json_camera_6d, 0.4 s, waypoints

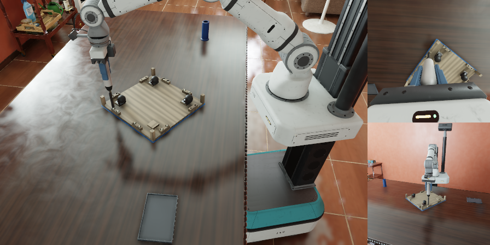R -281 -177 1048, 0 74 68, 2 -68 74, 30. Base. Camera 776, 0 -73 -68
{"arm": {"position": [-0.281, -0.177, 1.048], "rotation": [-1.000, -0.018, 0.014, 0.022, -0.677, 0.735], "gripper": 0.030}, "base": [0.000, 0.000, 0.000]}

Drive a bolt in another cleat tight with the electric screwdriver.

{"arm": {"position": [-0.281, -0.175, 1.052], "rotation": [-1.000, -0.018, 0.014, 0.022, -0.677, 0.735], "gripper": 0.000}, "base": [0.000, 0.000, 0.000]}
